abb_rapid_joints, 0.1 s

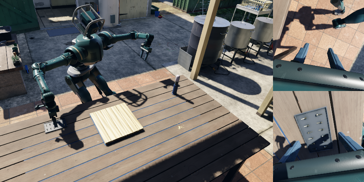R joints 56 100 -67 75 98 -81 98, 287 -681 51, 0 0 -100, -84 55 0, 109. L joints 89 63 -71 94 108 -104 -73, 441 304 173, -10 -28 -96, -94 34 0, 54. Torso joints 259. Base. Camera 1237 -1258 1104, -38 70 -61, 86 51 6
T_ROB_R: MoveAbsJ [55.9,100.0,-66.8,74.5,98.2,-81.4,98.3], vmax, fine, tool0;
T_ROB_R: g_MoveTo 108.7;
T_ROB_L: MoveAbsJ [89.4,62.8,-71.5,94.5,108.4,-103.6,-73.4], vmax, fine, tool0;
T_ROB_L: g_MoveTo 54.4;
Set_torso [259.1];
Set_base [0.0,0.0,0.0];

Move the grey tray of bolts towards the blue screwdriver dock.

T_ROB_R: MoveAbsJ [55.0,98.9,-68.3,73.1,98.8,-79.2,97.3], vmax, fine, tool0;
Set_base [0.1,0.1,0.0];
